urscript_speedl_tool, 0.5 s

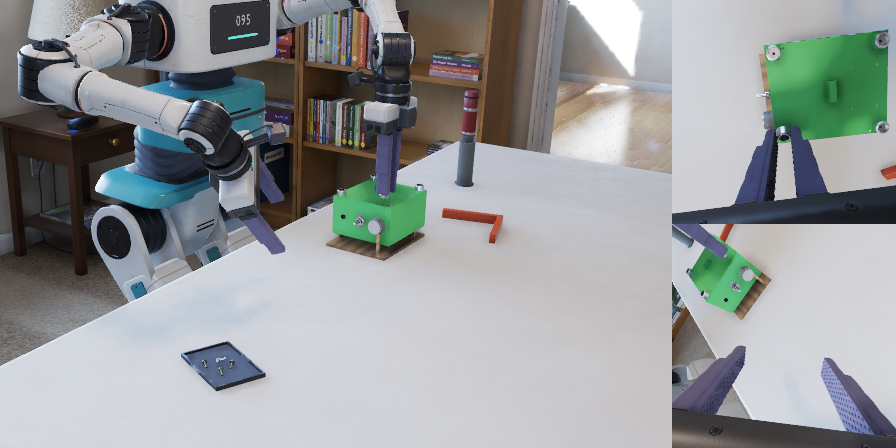R -85 478 1345, 36 74 57, 7 59 -81, 92. L 112 478 1559, -1 100 0, 51 0 86, 16. Camera 615, 1 34 94, 100 -3 0

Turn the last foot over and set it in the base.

speedl(in_tool([-0.046, 0.213, -0.086, -0.68, -0.17, 0.85]), a=5) # right
rq_move(71) # right
speedl(in_tool([0.000, 0.000, 0.000, 0.00, 0.00, 0.00]), a=5) # left
rq_move(255) # left
